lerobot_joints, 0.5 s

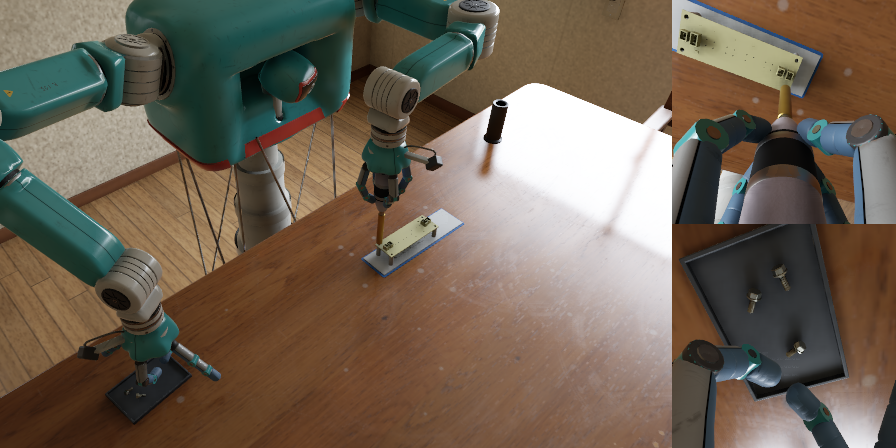R joints 88 93 -122 111 -88 47 89, 352 -482 26, 0 0 -100, -53 85 0, 10, tips 0 -12 111, 96 0 109, 0 12 111, -96 0 109. L joints 93 21 -74 89 -88 90 58, 411 -18 160, -1 1 -100, 88 -47 -2, 27, tips 0 21 121, 20 0 122, 0 -19 122, -20 0 122. Torso joints 395. Base. Camera 917 -643 816, -52 52 -67, 70 71 1
{"right_j1.pos": 88.1, "right_j2.pos": 92.8, "right_j3.pos": -121.6, "right_j4.pos": 111.4, "right_j5.pos": -88.2, "right_j6.pos": 47.5, "right_j7.pos": 88.6, "right_grip.pos": 8, "right_thumb_x.pos": 0.0, "right_thumb_y.pos": -11.9, "right_thumb_z.pos": 111.0, "right_index_x.pos": 95.7, "right_index_y.pos": 0.0, "right_index_z.pos": 108.9, "right_middle_x.pos": 0.0, "right_middle_y.pos": 11.7, "right_middle_z.pos": 111.4, "right_ring_x.pos": -96.2, "right_ring_y.pos": 0.0, "right_ring_z.pos": 108.6, "left_j1.pos": 92.6, "left_j2.pos": 21.3, "left_j3.pos": -73.7, "left_j4.pos": 89.0, "left_j5.pos": -87.9, "left_j6.pos": 89.9, "left_j7.pos": 57.9, "left_grip.pos": 21, "left_thumb_x.pos": 0.0, "left_thumb_y.pos": 20.6, "left_thumb_z.pos": 121.2, "left_index_x.pos": 20.0, "left_index_y.pos": 0.0, "left_index_z.pos": 122.2, "left_middle_x.pos": 0.0, "left_middle_y.pos": -19.4, "left_middle_z.pos": 122.3, "left_ring_x.pos": -19.6, "left_ring_y.pos": 0.0, "left_ring_z.pos": 122.4, "t1.pos": 394.5, "forward.pos": 0.0, "left.pos": 0.0, "turn_left.pos": 0.0}

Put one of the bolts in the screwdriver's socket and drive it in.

{"right_j1.pos": 88.1, "right_j2.pos": 92.8, "right_j3.pos": -121.6, "right_j4.pos": 111.4, "right_j5.pos": -88.1, "right_j6.pos": 47.4, "right_j7.pos": 88.6, "right_grip.pos": 8, "right_thumb_x.pos": 0.0, "right_thumb_y.pos": -11.5, "right_thumb_z.pos": 111.7, "right_index_x.pos": 95.9, "right_index_y.pos": 0.0, "right_index_z.pos": 108.6, "right_middle_x.pos": 0.0, "right_middle_y.pos": 11.5, "right_middle_z.pos": 110.9, "right_ring_x.pos": -96.0, "right_ring_y.pos": 0.0, "right_ring_z.pos": 108.1, "left_j1.pos": 92.6, "left_j2.pos": 21.0, "left_j3.pos": -73.7, "left_j4.pos": 88.9, "left_j5.pos": -88.0, "left_j6.pos": 89.8, "left_j7.pos": 58.2, "left_grip.pos": 10, "left_thumb_x.pos": 0.0, "left_thumb_y.pos": -4.4, "left_thumb_z.pos": 105.3, "left_index_x.pos": -22.0, "left_index_y.pos": 6.0, "left_index_z.pos": 82.2, "left_middle_x.pos": 0.0, "left_middle_y.pos": 17.5, "left_middle_z.pos": 90.4, "left_ring_x.pos": 22.5, "left_ring_y.pos": 8.0, "left_ring_z.pos": 83.4, "t1.pos": 394.6, "forward.pos": 0.0, "left.pos": 0.0, "turn_left.pos": 0.0}
